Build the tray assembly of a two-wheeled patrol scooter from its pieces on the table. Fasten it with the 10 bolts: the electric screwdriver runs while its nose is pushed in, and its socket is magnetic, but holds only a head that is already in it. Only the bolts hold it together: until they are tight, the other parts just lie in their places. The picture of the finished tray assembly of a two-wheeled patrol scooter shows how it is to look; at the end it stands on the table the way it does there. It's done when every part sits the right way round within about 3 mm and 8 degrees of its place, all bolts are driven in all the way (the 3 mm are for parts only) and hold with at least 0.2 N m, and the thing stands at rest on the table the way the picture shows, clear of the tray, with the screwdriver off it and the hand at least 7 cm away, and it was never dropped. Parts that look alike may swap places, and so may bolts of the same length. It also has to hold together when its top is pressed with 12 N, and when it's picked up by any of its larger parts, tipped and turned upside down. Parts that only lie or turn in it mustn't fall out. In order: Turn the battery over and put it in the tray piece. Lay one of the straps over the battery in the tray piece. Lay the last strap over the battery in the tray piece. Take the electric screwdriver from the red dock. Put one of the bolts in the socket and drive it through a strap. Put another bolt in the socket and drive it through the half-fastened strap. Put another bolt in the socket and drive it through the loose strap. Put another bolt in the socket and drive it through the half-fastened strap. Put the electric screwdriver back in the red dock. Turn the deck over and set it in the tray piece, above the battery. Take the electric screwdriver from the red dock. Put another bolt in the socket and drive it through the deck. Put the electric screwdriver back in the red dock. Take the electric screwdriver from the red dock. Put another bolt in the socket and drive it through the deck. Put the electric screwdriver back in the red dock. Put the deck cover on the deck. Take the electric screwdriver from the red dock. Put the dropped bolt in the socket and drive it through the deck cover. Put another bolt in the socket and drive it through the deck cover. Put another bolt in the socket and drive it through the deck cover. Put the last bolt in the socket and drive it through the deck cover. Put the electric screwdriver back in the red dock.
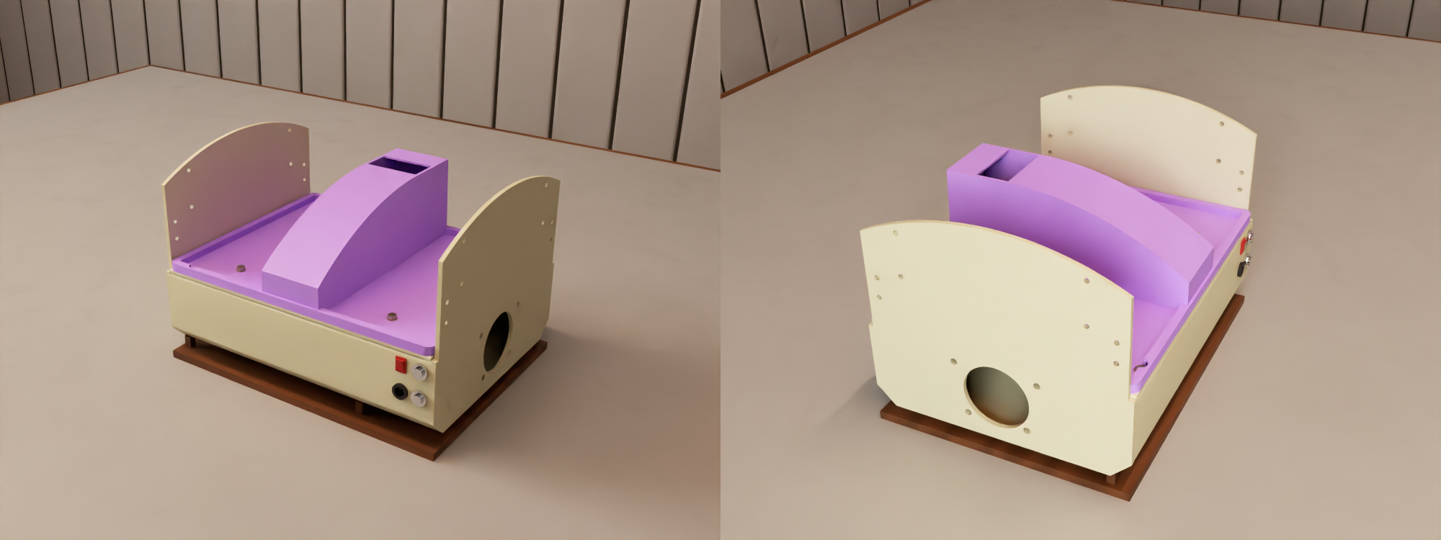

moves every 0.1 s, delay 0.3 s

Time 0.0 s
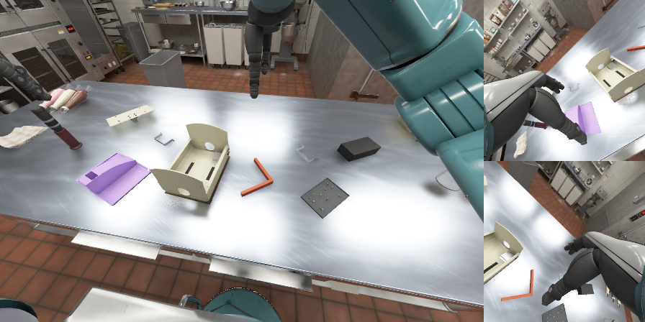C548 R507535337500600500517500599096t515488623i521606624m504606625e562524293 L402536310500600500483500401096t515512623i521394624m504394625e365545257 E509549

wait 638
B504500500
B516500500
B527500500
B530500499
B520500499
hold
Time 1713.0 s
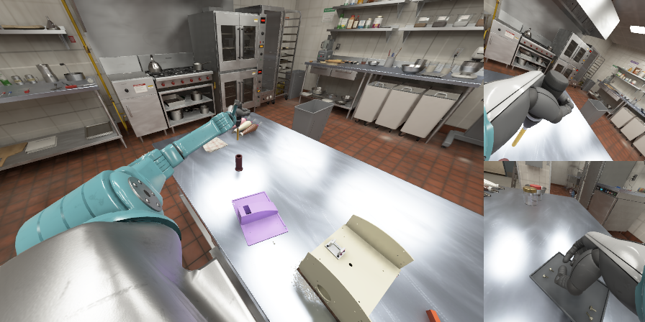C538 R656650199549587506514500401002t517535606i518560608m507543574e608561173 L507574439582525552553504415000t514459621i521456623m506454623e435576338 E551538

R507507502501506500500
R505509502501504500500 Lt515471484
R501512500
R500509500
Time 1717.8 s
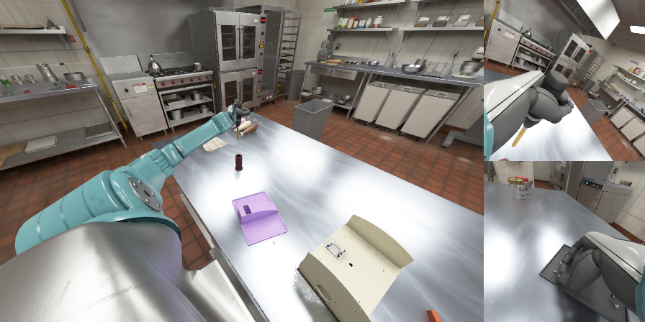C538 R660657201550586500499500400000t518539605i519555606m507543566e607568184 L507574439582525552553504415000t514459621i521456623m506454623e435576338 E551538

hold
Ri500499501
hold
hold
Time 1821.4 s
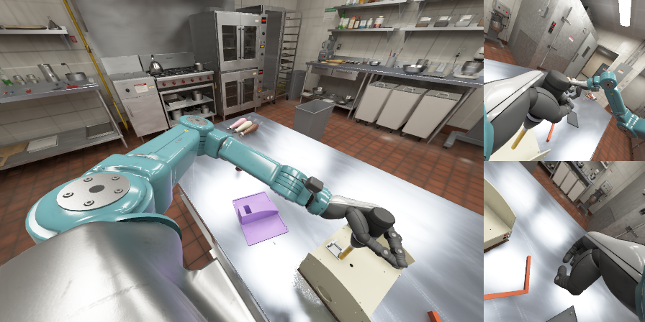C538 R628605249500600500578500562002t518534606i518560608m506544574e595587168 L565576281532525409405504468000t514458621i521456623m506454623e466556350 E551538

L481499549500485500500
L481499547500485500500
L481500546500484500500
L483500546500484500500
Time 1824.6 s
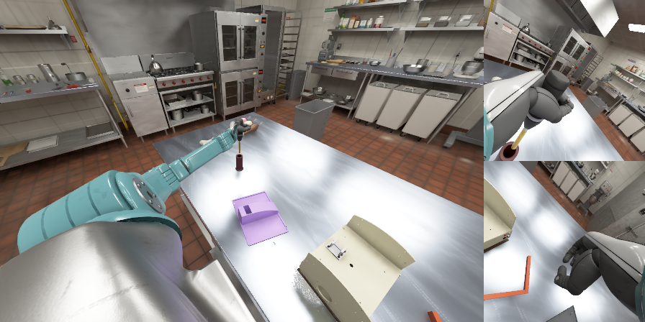C538 R628605249500600500578500562002t518534606i518560608m506544574e595587168 L508593438583523551551504414000t514458621i521457623m506454623e439586334 E551538

L500499500499500501500
hold
hold
hold
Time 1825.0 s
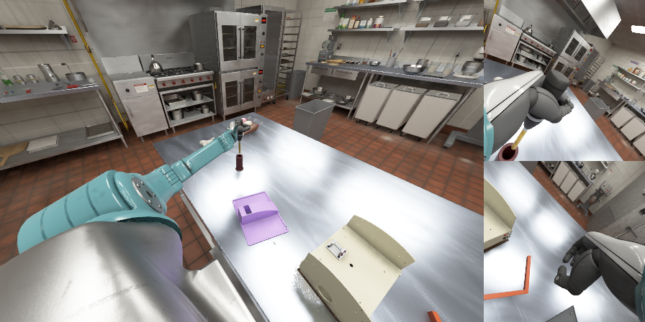C538 R628605249500600500578500562002t518534606i518560608m506544574e595587168 L508594439582523552553504415000t514458621i521457623m506454623e440587333 E551538

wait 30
L500502500
L499511499
L498520498
L498528498
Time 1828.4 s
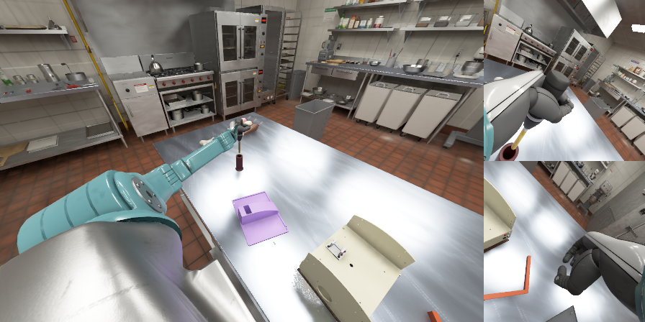C538 R628605249500600500578500562002t518534606i518560608m506544574e595587168 L508593439582523552552504415000t514458621i521457623m506454623e440587334 E551538

L498532498
L499533498
L499532499
L500528499
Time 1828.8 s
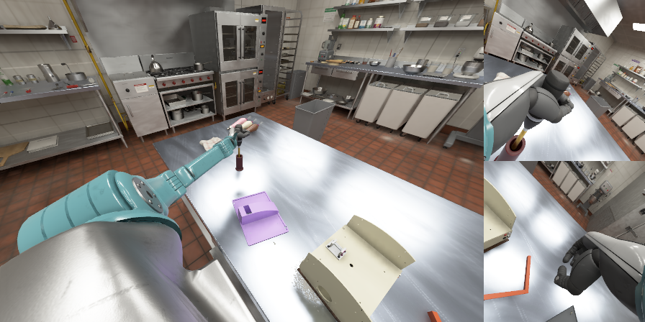C538 R628605249500600500578500562002t518534606i518560608m506544574e595587168 L507603438582524552552504415000t514458621i521457623m506454623e443591331 E551538

L500521499
L500510499
hold
L500499500
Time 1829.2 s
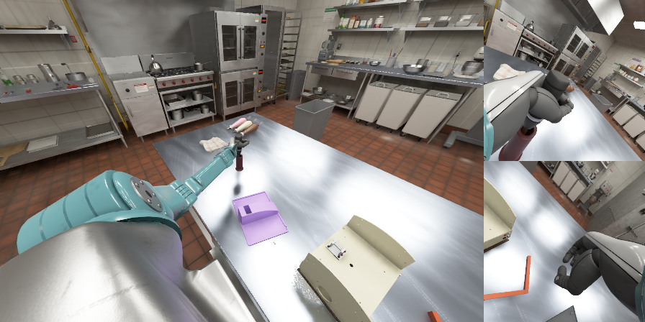C538 R628605249500600500578500562002t518534606i518560608m506544574e595587168 L507616438582523552552504415000t514458621i521457623m506454623e451597327 E551538

hold
hold
hold
hold
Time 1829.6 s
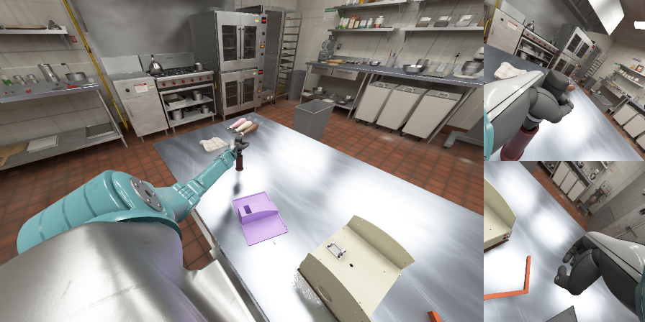C538 R628605249500600500578500562002t518534606i518560608m506544574e595587168 L507618437582523552552504415000t514458621i521457623m506454623e453598326 E551538

L500502501
L501504501
L502504501
L501505500
L499499500
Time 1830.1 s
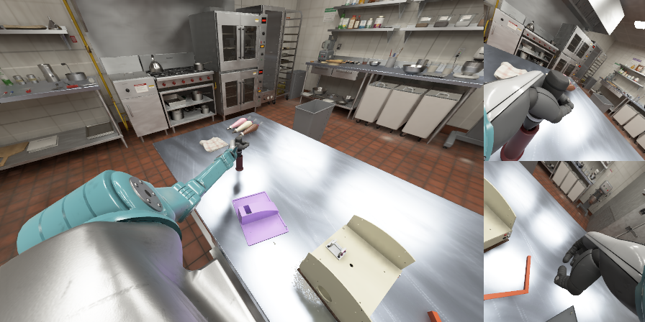C538 R628605249500600500578500562002t518534606i518560608m506544574e595587168 L507619438582524552552504415000t514458621i521457623m506454623e453598326 E551538

hold
L500499500
hold
hold
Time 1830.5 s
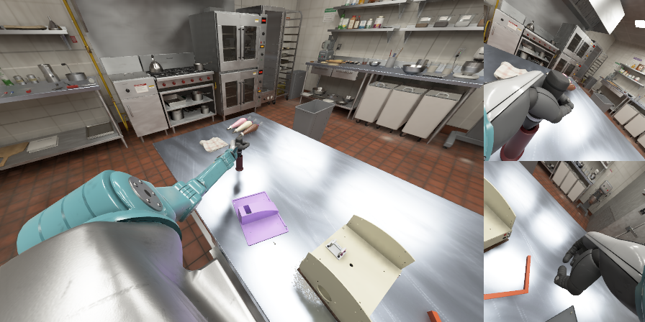C538 R628605249500600500578500562002t518534606i518560608m506544574e595587168 L507619438582524552552504415000t514458621i521457623m506454623e454598327 E551538

hold
hold
hold
L500500500t511480491i496521486m499507496
L500500500t503495498i499505497m500502499
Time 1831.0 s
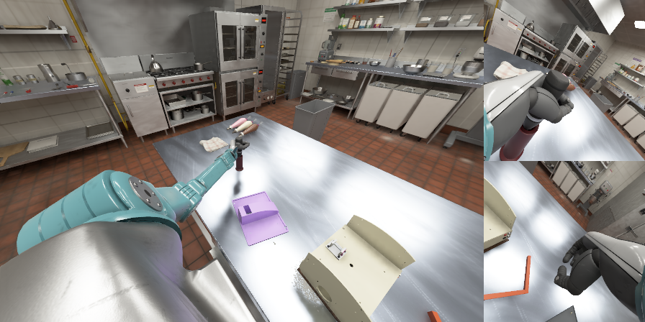C538 R628605249500600500578500562002t518534606i518560608m506544574e595587168 L507619438582524552553504415000t514458621i521457623m506454623e454598326 E551538

Lt500501500i500499500m501499500
Lt501502500i500499500m502498500
Lt500502500i500500499m501498499
Lt500502500i500499499m500498500
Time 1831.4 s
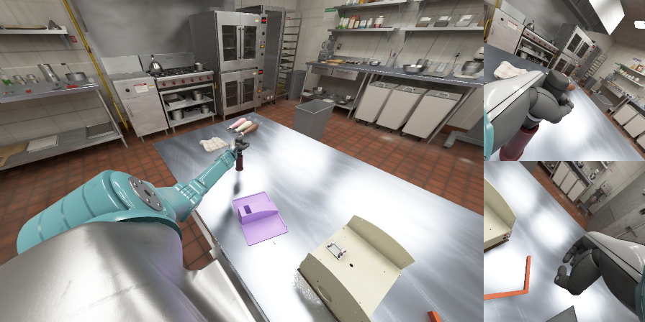C538 R628605249500600500578500562002t518534606i518560608m506544574e595587168 L507619438582524552553504415000t513458621i521456623m504454623e455598326 E551538

Lt501509501i500490500m500490501
Lt502518503i501480501m500488501
Lt502522503i500475502m499483502
Lt501521502i499477502m499482502
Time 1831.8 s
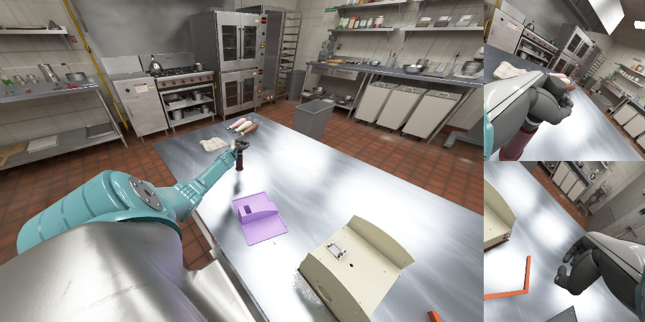C538 R628605249500600500578500562002t518534606i518560608m506544574e595587168 L507618438582523552552504415000t513461621i522452623m506450623e454598327 E551538

Lt500518501i499481501m499480502
Lt500518500i499483500m499479500
Lt500518500i500483500m499478500
Lt500518499i500482500m499480500
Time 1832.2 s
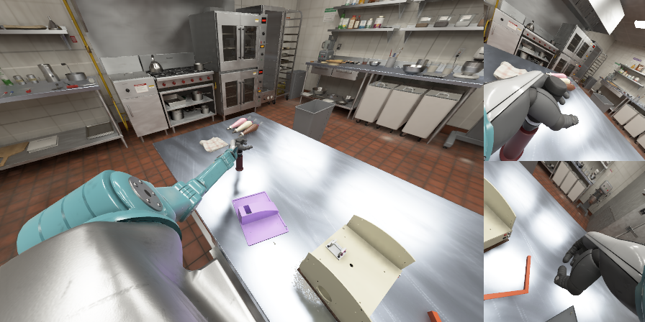C538 R628605249500600500578500562002t518534606i518560608m506544574e595587168 L507619438582524552552504415044t515486624i521424626m505429625e454598327 E551538

Lt500512498i500486499m500484499
hold
Lt501500500
Lt500499500m500499500
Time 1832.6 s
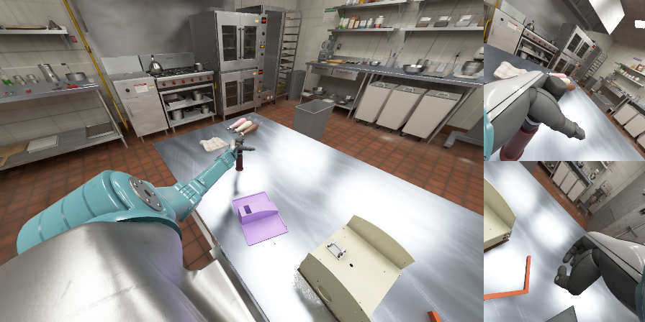C538 R628605249500600500578500562002t518534606i518560608m506544574e595587168 L507619438582524552552504415092t515509624i521400626m504402626e454598327 E551538

hold
hold
hold
hold
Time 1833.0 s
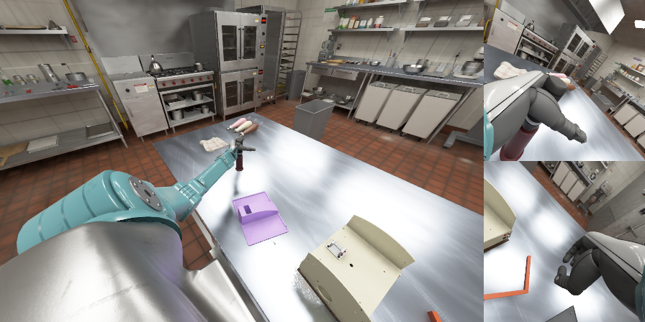C538 R628605249500600500578500562002t518534606i518560608m506544574e595587168 L507619438582524552552504415096t515510623i521399626m504396625e454598327 E551538

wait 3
L499500499
L493499496
L485498492
L478497488
L473496485
L468495481
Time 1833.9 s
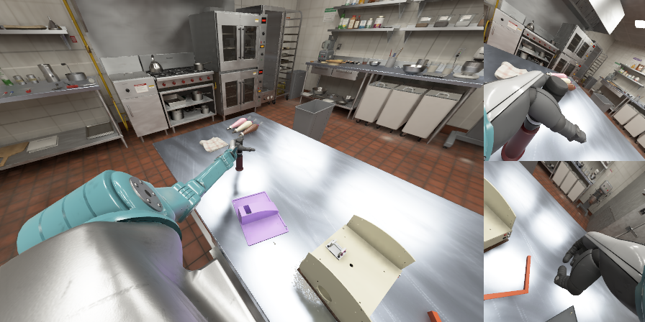C538 R628605249500600500578500562002t518534606i518560608m506544574e595587168 L506619437582524552553504415096t515510623i521399626m504396625e452599326 E551538

L466494479
L468492481
L473488485i500497499
L483477491
